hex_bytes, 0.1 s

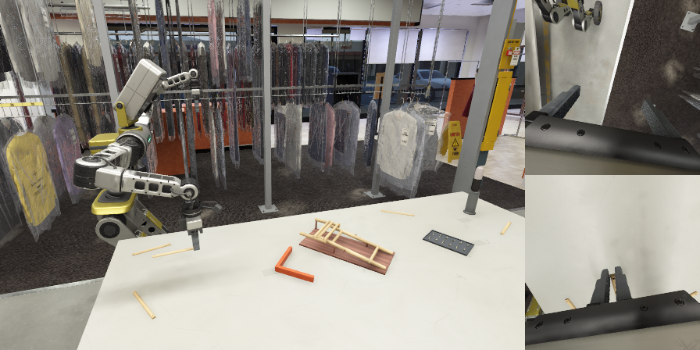R -238 558 855, 1 100 0, 33 0 -94, 11. L -410 214 1825, 0 100 0, -26 0 97, 110. Base. Camera 630, -1 34 94, 100 2 0

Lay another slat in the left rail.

8917F277B8057ED798ED4800800800800800800000800800800
